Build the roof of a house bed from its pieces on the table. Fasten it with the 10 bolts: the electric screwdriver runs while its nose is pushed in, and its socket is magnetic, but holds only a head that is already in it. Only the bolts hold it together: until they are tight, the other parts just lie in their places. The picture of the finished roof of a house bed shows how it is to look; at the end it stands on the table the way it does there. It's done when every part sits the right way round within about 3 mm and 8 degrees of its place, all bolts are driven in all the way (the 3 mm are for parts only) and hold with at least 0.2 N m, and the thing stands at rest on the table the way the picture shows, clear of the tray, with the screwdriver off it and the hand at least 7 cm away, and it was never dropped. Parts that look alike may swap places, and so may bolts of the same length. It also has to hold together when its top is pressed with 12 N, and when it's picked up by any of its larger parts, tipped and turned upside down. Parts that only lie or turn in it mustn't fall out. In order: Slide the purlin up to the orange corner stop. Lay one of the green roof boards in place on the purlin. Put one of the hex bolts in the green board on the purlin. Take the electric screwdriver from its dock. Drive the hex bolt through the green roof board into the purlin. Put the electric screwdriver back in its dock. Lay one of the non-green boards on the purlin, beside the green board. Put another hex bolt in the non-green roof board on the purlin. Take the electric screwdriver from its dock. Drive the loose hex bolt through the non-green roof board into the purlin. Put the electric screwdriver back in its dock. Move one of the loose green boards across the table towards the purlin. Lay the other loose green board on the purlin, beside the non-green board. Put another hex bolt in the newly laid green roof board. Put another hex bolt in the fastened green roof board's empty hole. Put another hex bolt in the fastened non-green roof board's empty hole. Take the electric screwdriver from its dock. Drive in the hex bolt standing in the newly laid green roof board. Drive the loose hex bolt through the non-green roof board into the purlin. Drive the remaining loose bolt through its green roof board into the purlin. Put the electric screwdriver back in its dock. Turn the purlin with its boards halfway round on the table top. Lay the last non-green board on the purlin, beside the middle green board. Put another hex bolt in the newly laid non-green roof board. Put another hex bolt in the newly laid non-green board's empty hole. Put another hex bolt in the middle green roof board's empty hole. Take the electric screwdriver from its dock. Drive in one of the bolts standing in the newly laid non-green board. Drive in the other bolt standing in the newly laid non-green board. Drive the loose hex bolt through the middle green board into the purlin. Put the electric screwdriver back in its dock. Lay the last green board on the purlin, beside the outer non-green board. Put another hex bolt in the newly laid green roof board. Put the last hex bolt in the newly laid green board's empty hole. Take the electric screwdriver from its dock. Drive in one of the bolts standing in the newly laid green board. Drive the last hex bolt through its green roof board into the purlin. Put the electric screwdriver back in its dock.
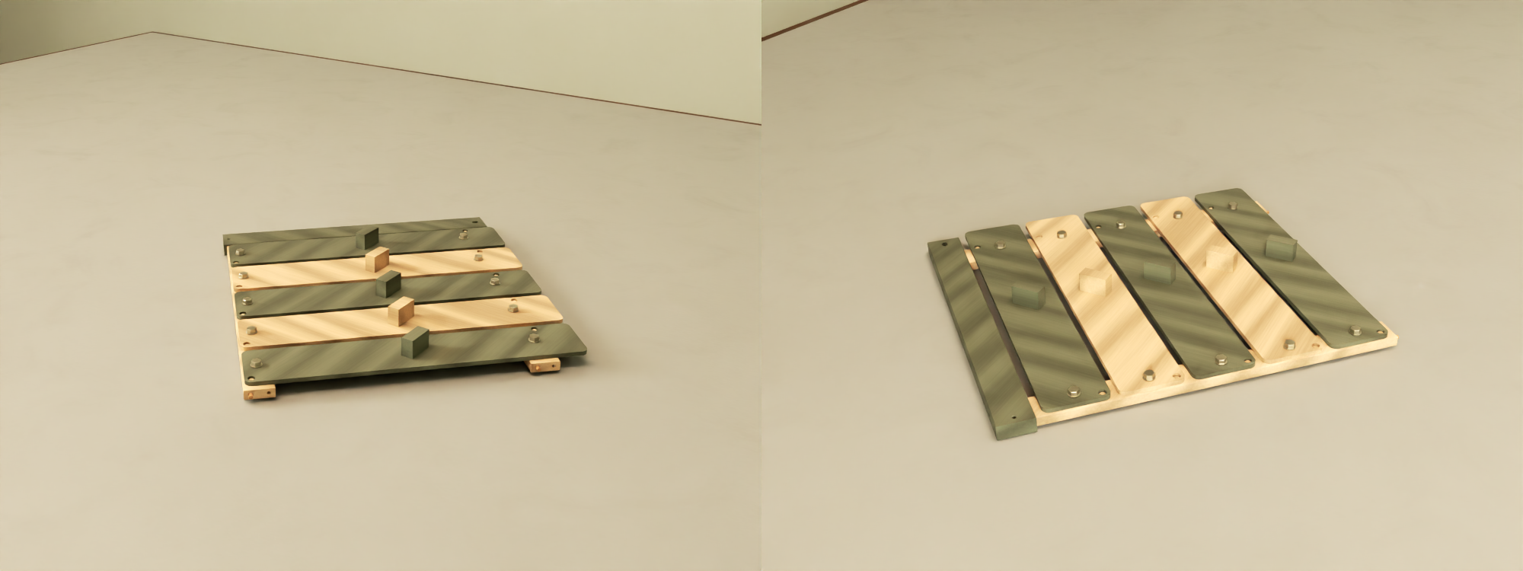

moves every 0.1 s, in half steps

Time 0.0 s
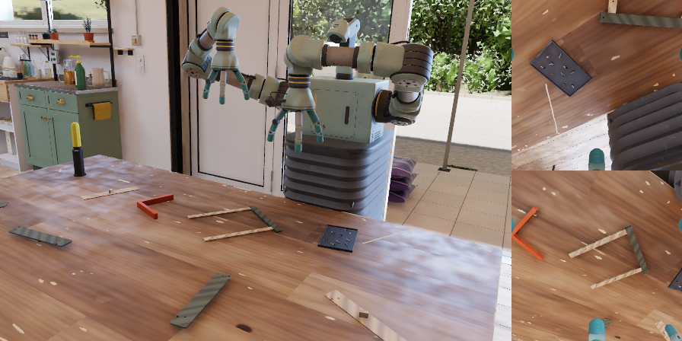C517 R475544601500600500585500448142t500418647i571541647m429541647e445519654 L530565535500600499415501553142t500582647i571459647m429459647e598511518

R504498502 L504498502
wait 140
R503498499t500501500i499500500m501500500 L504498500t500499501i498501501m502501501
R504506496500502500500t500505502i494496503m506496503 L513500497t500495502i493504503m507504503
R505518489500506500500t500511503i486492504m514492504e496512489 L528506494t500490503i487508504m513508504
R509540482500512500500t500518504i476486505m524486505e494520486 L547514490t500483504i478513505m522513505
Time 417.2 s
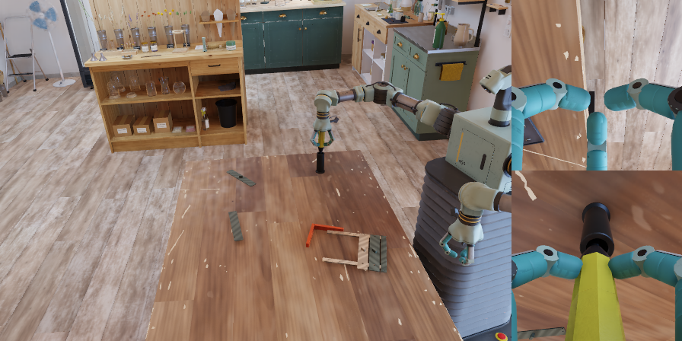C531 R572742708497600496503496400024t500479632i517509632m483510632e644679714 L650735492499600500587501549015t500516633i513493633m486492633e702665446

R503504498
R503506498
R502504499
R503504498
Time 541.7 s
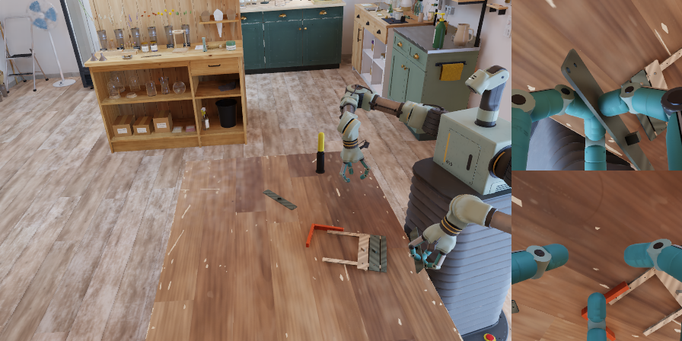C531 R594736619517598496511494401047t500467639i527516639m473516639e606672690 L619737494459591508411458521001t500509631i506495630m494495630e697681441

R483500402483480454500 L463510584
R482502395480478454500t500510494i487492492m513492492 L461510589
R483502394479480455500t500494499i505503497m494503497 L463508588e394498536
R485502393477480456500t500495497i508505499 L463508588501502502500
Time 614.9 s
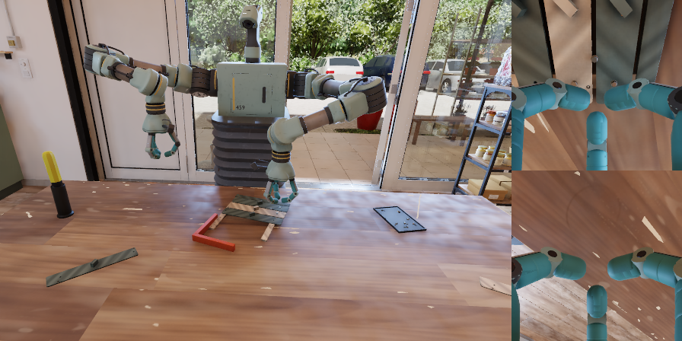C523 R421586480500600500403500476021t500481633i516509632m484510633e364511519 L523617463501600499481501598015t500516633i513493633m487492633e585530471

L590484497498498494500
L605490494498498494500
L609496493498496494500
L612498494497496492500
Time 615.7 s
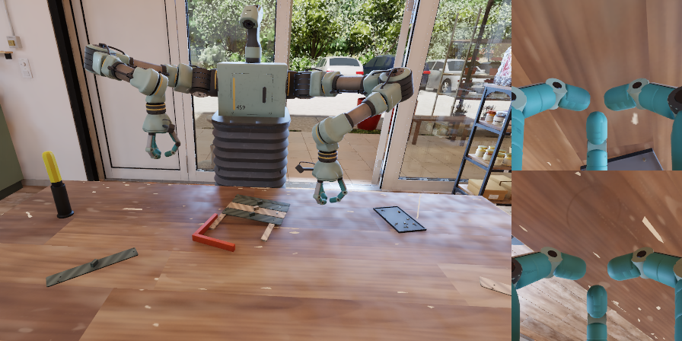C523 R421586480500600500403500476021t500481633i516509632m484510633e364511519 L564616460510599497478505598015t500516633i513493633m487492633e612524488

L612494494497496492500
L611496492497498492500e557514563
L613498491497498492500e552520562
L611500492497498492500
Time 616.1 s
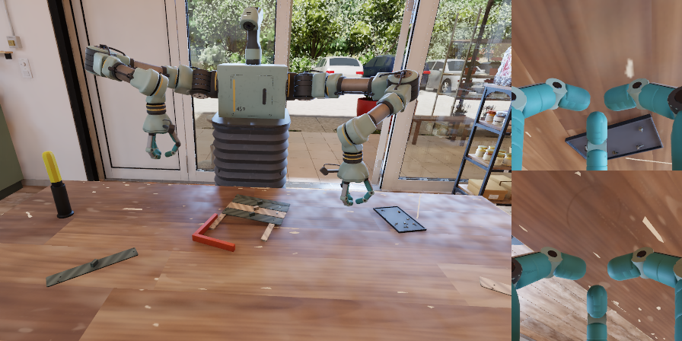C523 R421586480500600500403500476021t500481633i516509632m484510633e364512520 L585616459514599496477508597015t500516633i513493633m487492633e623526501

L614496493497496492500
L610498495499498491500
L609496493499498491500
L606498493497498492500
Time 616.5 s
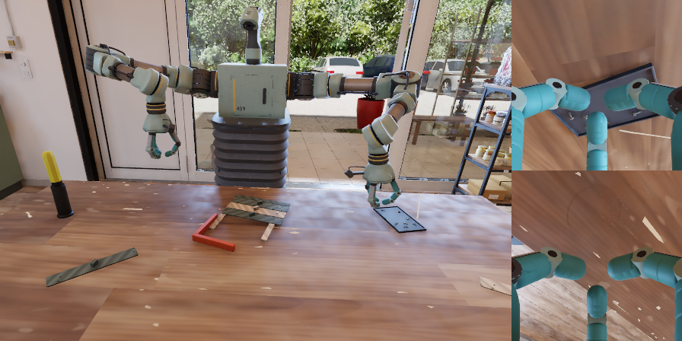C523 R421586480500600500403500476021t500481633i516509632m484510633e364512520 L606615457519598495476510597015t500516633i513493633m487492633e631527511

L606498493497496492500
R499498503 L597498497497498492500
L581494498498498494500
L557494498e510512518
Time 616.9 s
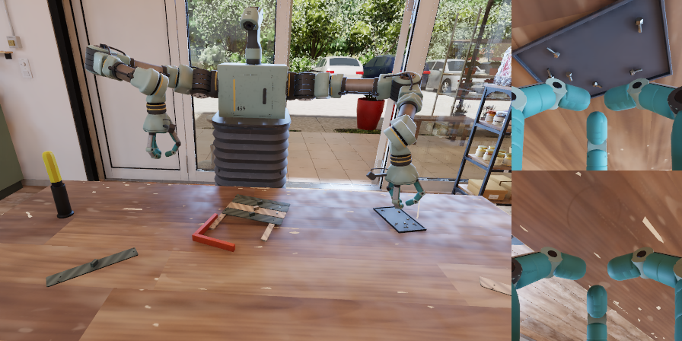C523 R421586480500600500403500476021t500481633i516509632m484510633e364512520 L624615456522597494475512596015t500516633i513493633m487492633e634529518

L535496498498498497500
L517498500
hold
hold
hold
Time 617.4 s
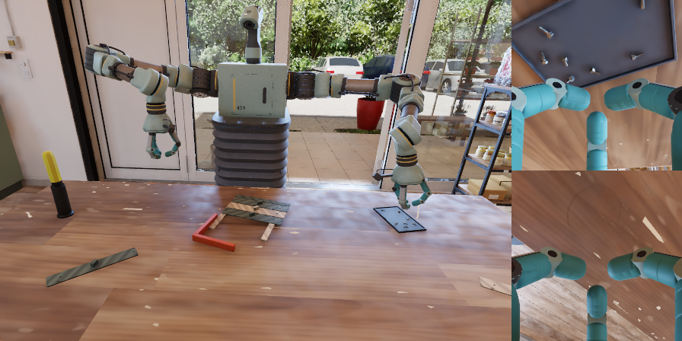C523 R421586480500600500403500476021t500481633i516509632m484510633e364511520 L627615456524597493474513596015t500516633i513493633m487492633e635530520

hold
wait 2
B499501499
B495506492
B486517480
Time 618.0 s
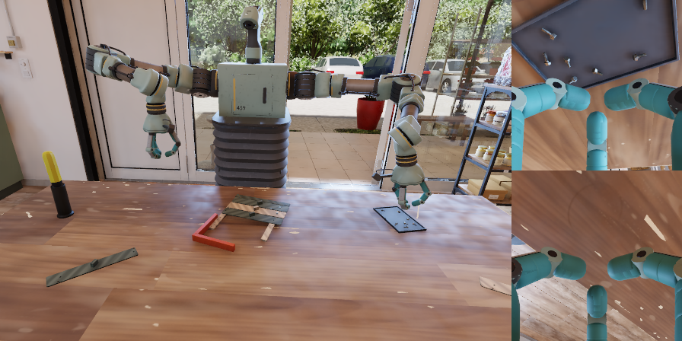C523 R421586482500600500402500478021t500481633i516509632m484510633e365511521 L626615454524597493476513596015t500516633i513493633m487492633e636530520

B477529467
B469538456
B465544450
B464545449
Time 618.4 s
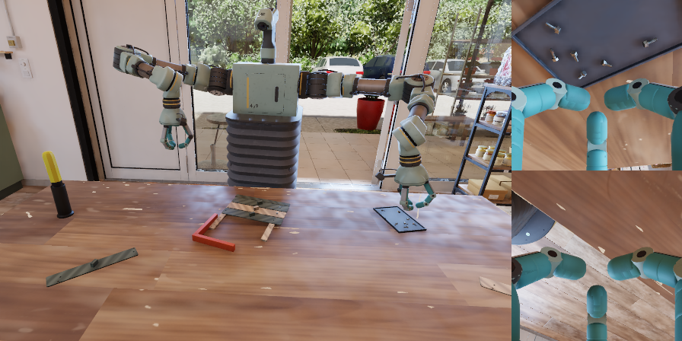C523 R428585506500600499400500491021t500481633i516509632m484510633e376511549 L629615452522597490489513598015t500516633i513493633m487492633e645530515

B467542452
B473535459
B480524471
B490512485
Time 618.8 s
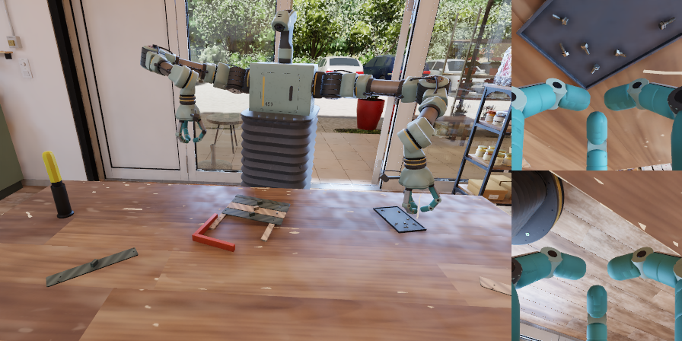C523 R437585523499600500400499502021t500481633i516509632m484510633e390511574 L630616447521597488499513599015t500516633i513493633m487492633e652530507

hold
hold
hold
hold
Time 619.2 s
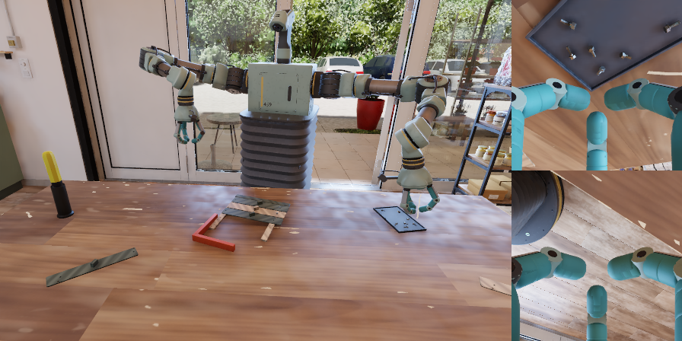C523 R435586523500600500400500502021t500481633i516509632m484510633e391512576 L628615447521597488500513599015t500516633i513493633m487492633e653530507

hold
hold
hold
hold
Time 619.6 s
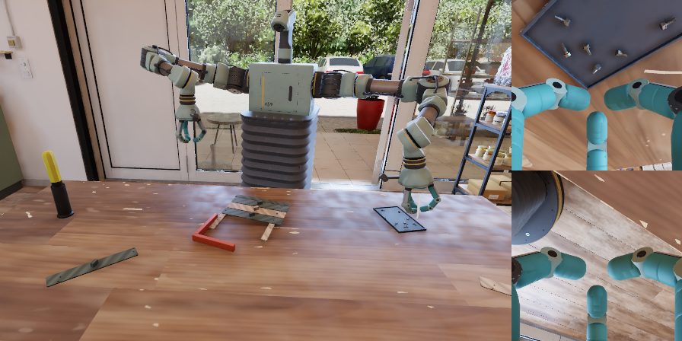C523 R436585523500600500400500502021t500481633i516509632m484510633e391511576 L629615447521597487499513599015t500516633i513493633m487492633e653530508

hold
hold
hold
hold
hold
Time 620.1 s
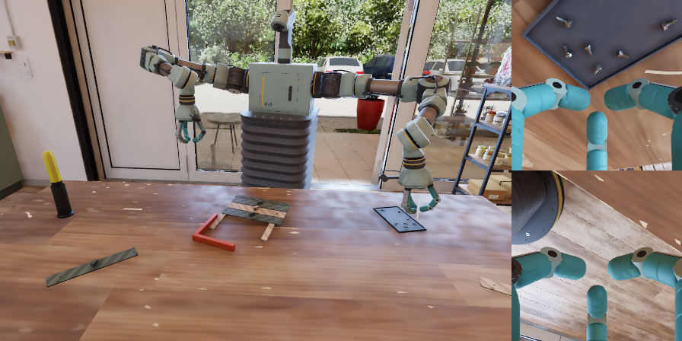C523 R436586523500600500400500502021t500481633i516509632m484510633e391511576 L629615447521597487499513599015t500516633i513493633m487492633e653530507

L498500501
L498506501
L497516499
L497526499500502500500
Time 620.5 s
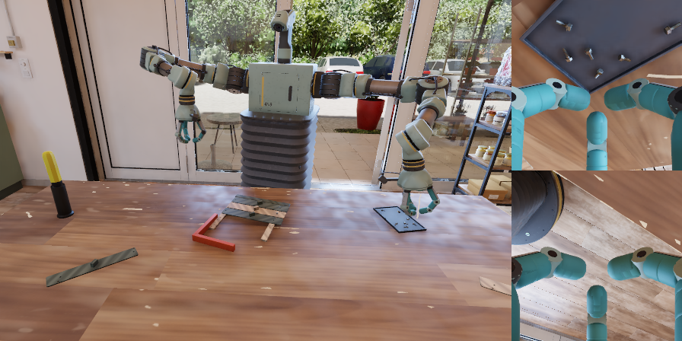C523 R436586523500600500400500502021t500481633i516509632m484510633e391511576 L629617447521597488499513599015t500516633i513493633m487492633e653530507

L494532499
L497532499
L497526499
L498516501
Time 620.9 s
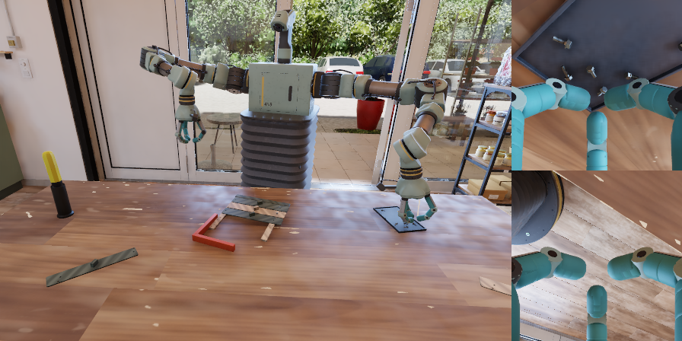C523 R436586523500600500400500502021t500481633i516509632m484510633e391511576 L628624446521597487500513599015t500516633i513493633m487492633e651533505

L498506501
hold
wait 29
L497498502
L493502504
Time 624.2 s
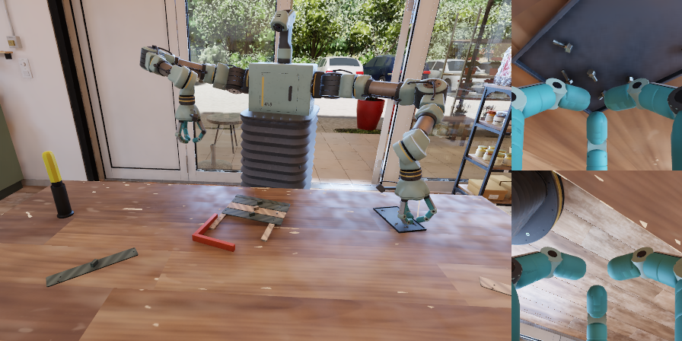C523 R436586523500600500400500502021t500481633i516509632m484510633e391511576 L628624446521597487500513599015t500516633i513493633m487492633e651533504

L490504507501500502500
L488504508
L490504507500498500500
L492506506500498500500
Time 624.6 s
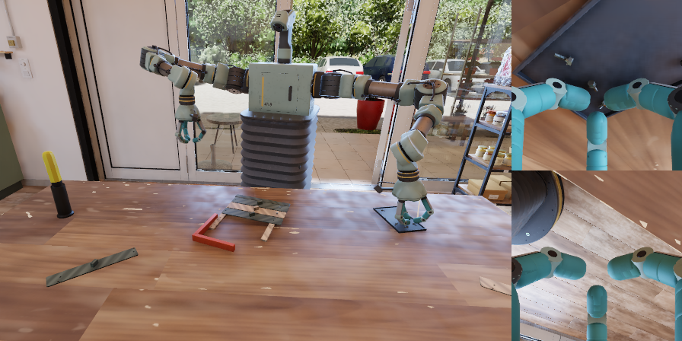C523 R436586523500600500400500502021t500481633i516509632m484510633e391511576 L626626447520597488500512599015t500516633i513493633m487492633e650534503

L496508505
L498506504
L499504503
L498502501
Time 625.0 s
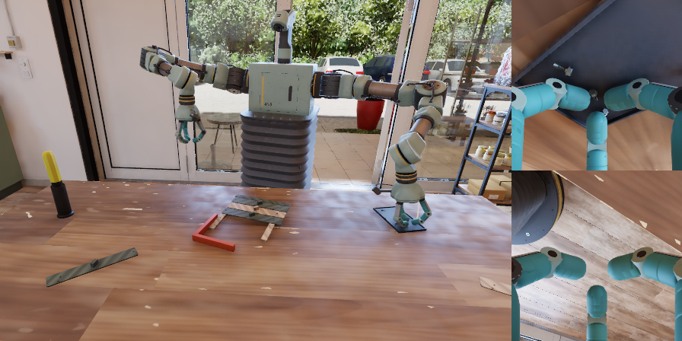C523 R436586523500600500400500502021t500481633i516509632m484510633e391511576 L626627447521597488499512599015t500516633i513493633m487492633e650534503

hold
hold
Lt500498500i498501500m502501500
L501500502t500495500i496502500m505503500
Lt500495500i496502500
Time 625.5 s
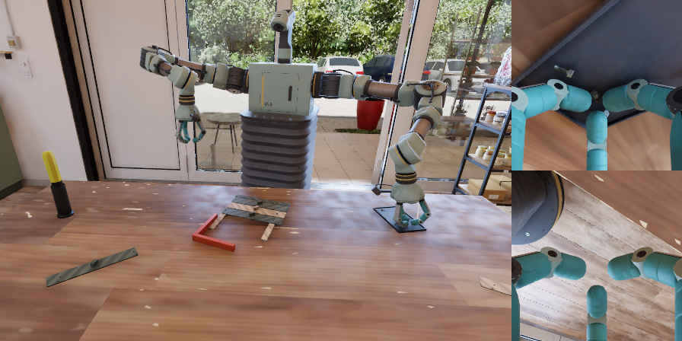C523 R436586523500600500400500502021t500481633i516509632m484510633e391511576 L625628447520597488499512599011t500513633i511493633m488493633e649534503

L501496502t500495500i496502500m505503500
L502492503t500496500i496503500m505503499
L501486502t500496500i496503500m505503499
L499480503t500495500i496503500m504502500
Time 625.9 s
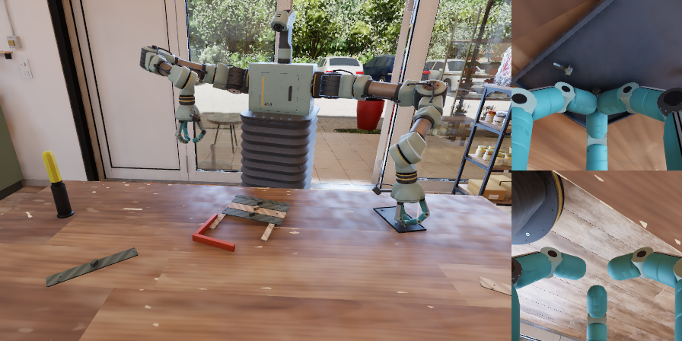C523 R436586523500600500400500502021t500481633i516509632m484510633e391511576 L626627447520597488499512599000t500508633i507496633m493496633e650534503

L498472504t500499499i498501498m502501498
L498470504
L498476501
L500486500t500497499i496502498m504502498
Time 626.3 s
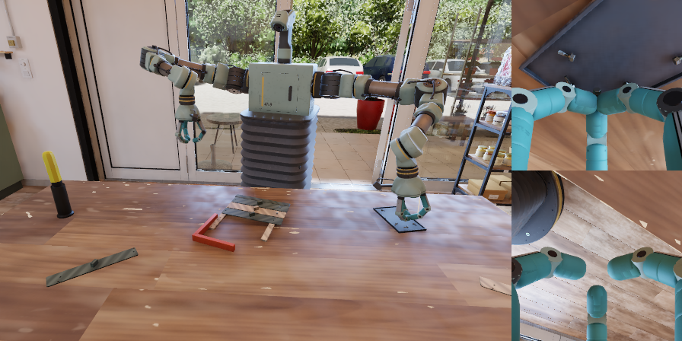C523 R436586523500600500400500502021t500481633i516509632m484510633e391511576 L625623448520597488499512599000t500508633i507496633m493496633e651532504

hold
hold
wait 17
L499496503
L499490503
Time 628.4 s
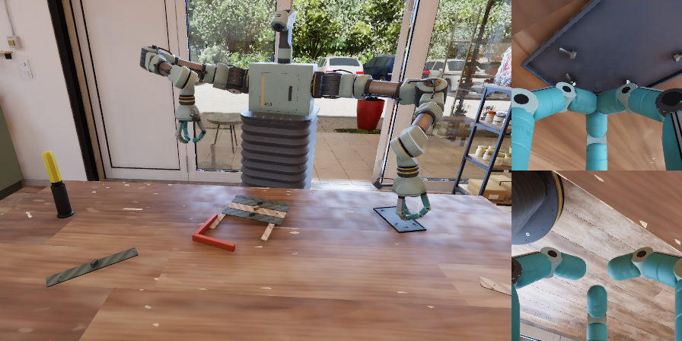C523 R436586523500600500400500502021t500481633i516509632m484510633e391511576 L625622447520597488499512599000t500508633i507496634m493496634e651532504

L497484502
L491476504
L480470506
L457472512501498502500
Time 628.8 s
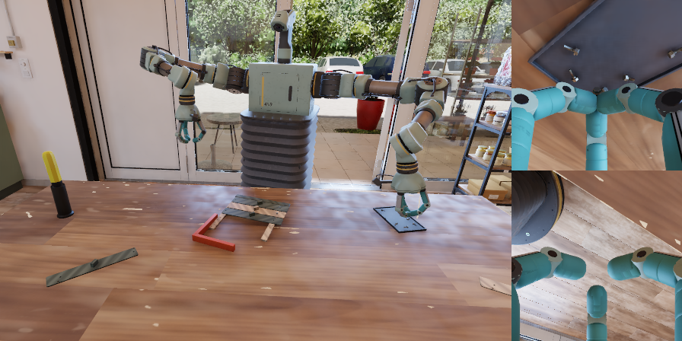C523 R436586523500600500400500502021t500481633i516509632m484510633e391511576 L624619448520597488499512599000t500508633i507496634m493496634e651531505

L435476515502498503500
L410488520503496505500
L395498520502496506500
L388502523502496506500
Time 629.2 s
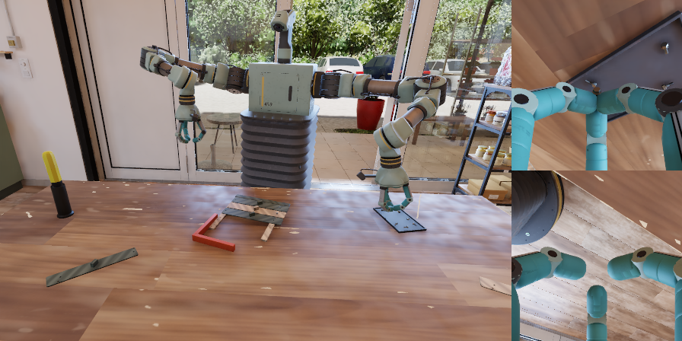C523 R436586523500600500400500502021t500481633i516509632m484510633e391511576 L609616451518598490497511599000t500508633i507496634m493496634e646530499

L388500523502496506500
L385498527502496506500e434496446
L384498525502496506500
L386498524502496506500
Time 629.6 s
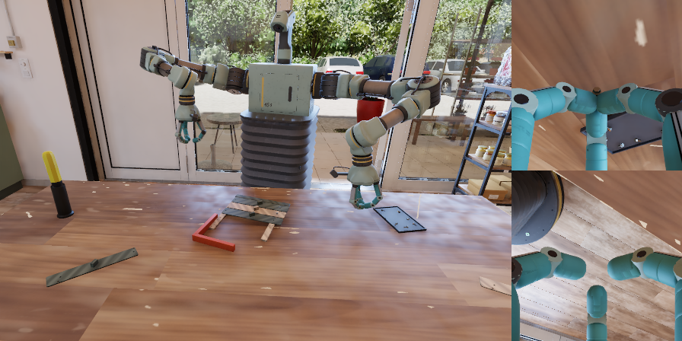C523 R436586523500600500400500502021t500481633i516509632m484510633e391512576 L587617455515598491494510599000t500508633i507496634m493496634e635530490

L386496522502496506500
L386496522502496506500
L385498523503496505500
L384498525504496507500
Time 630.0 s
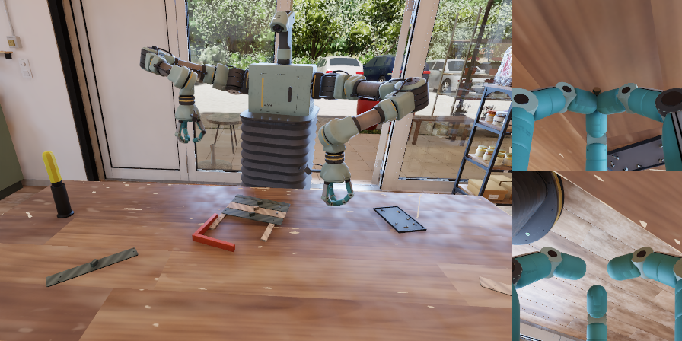C523 R436586523500600500400500502021t500481633i516509632m484510633e391512576 L568617459512599492491509599000t500508633i507496634m493496634e620531481

L384500528503496508500
L384500525502496506500
L383502524502496506500
L385502523502496506500
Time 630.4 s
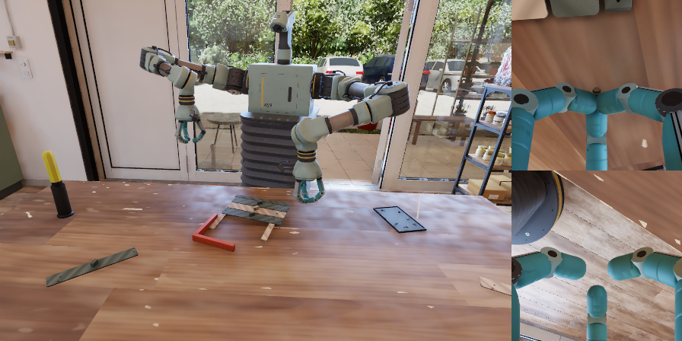C523 R435586523500600500400500502021t500481633i516509632m484510633e391512576 L543617464509600495488506599000t500508633i507496634m493496634e602533474

L385502523503498508500
L388502523502498506500
L388500523502496506500
L388500523502496506500
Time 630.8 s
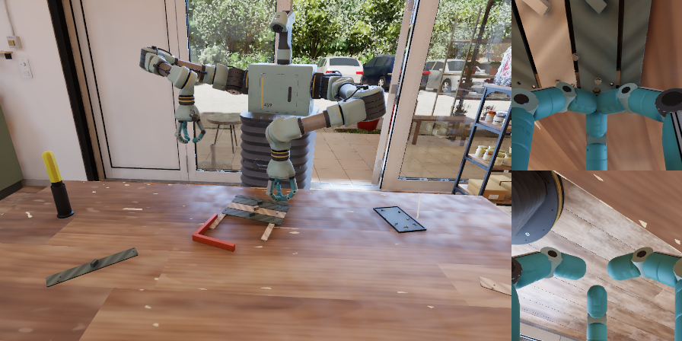C523 R435586523500600500400500502021t500481633i516509632m484510633e391512576 L523618467506600497486504599000t500508633i507496634m493496634e584536472

L389498522503496508500
L392500523502496506500e407526510
L398504521502496506500
L416514518
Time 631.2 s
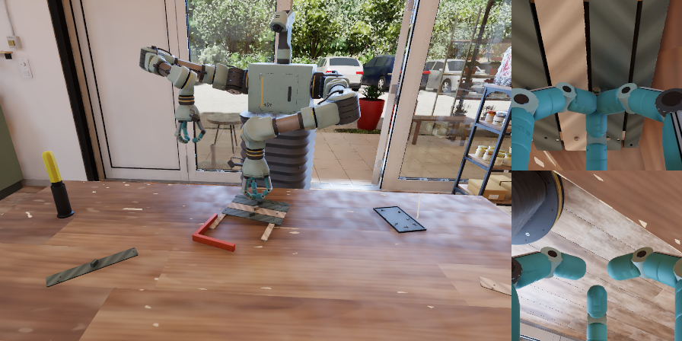C523 R435586523500600500400500502021t500481633i516509632m484510633e391511576 L499619472502600499483502598000t500508633i507496634m494496634e566540473

L436522512501498504500
L462526509
L483522504
L497516502
